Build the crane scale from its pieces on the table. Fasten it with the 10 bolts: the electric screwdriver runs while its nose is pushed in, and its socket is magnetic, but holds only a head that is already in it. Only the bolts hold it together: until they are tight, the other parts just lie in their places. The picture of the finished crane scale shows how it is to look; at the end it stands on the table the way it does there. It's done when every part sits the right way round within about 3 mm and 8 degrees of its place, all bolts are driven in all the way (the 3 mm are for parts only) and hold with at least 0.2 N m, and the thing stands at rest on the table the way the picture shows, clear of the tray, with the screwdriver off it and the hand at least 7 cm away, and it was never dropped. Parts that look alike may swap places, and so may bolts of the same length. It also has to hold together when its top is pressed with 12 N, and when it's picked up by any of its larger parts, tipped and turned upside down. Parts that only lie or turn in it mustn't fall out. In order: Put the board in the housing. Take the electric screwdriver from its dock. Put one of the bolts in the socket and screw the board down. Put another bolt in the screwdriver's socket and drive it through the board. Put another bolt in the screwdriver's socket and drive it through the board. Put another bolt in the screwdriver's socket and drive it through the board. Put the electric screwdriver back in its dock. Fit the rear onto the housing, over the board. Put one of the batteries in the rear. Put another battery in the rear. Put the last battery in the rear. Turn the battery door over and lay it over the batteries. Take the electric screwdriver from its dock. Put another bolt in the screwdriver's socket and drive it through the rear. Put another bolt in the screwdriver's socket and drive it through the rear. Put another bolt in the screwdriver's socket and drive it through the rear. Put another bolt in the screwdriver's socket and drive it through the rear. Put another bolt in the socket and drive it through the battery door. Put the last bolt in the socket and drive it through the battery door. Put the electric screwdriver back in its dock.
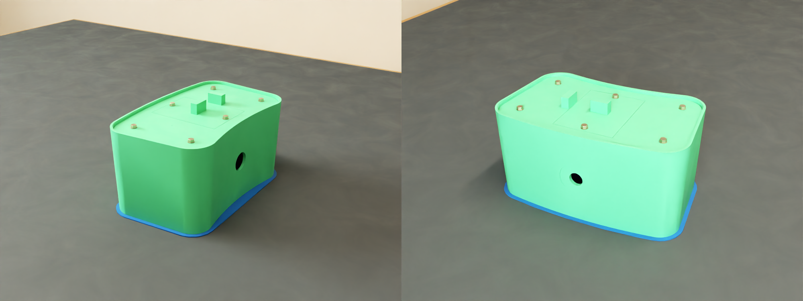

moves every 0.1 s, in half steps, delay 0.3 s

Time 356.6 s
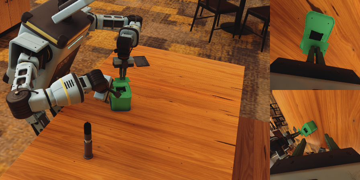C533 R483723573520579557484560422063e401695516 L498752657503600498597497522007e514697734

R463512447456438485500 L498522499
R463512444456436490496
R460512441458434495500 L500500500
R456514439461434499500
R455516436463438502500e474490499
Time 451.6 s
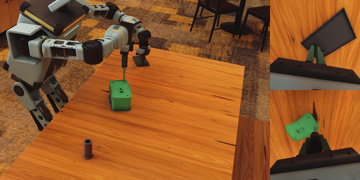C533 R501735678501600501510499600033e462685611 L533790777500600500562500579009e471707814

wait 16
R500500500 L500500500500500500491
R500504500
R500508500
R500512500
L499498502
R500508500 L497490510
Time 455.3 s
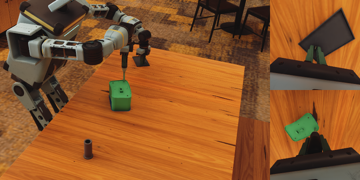C533 R501736678501600501510499600033e462685611 L534790778500600500562500579012e471708814

hold
L500500500
R500508500
hold
hold
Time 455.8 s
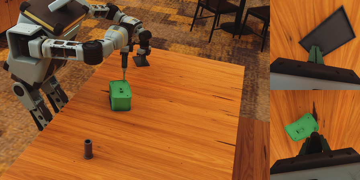C533 R501736678501600501510499600033e462685611 L534790778500600500562500579002e472708814

hold
R500508500
L500494500500498500500
L500474500500494500500
R500508500 L501448498502484501500
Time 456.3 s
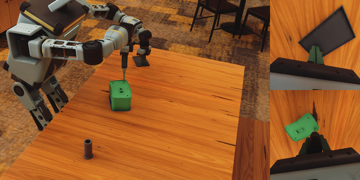C533 R501736678501600501510499600033e462685611 L534790778500600500562500579002e472708814

L496424494504468506500
R501510498 L491412482506452514500
L482414463509444527500
L475426441511438537500
L468446424509436542500
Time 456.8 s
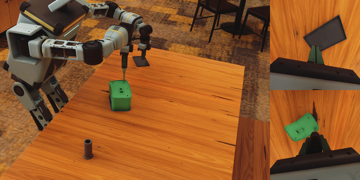C533 R501736678501600500510499600033e462686611 L533774776495600502542500591002e472704815

L464466414503436544500e547514449
L464482409496436545500
L468490409492438545500
L469496407485438544500
R500508500 L471496404483438541500
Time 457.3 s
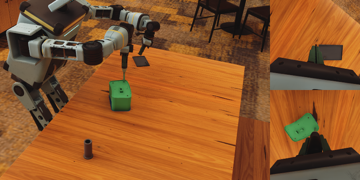C533 R501736678501600501510499600033e462686610 L525761756459591492483501599002e483707803

L474494403477438538500
L475494399472436535500e480522515
L477492396466436533500
L480490395465440527500
L480490399465444521500
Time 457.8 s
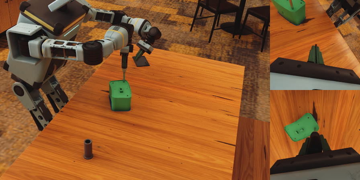C533 R501737678501600501509499600033e462686611 L517759730445566449432500573002e483715800

R500508500500502500500 L483492412471454515500
L486494433478466509500
L491498458487480505500
L498500481
L501500494498498499500
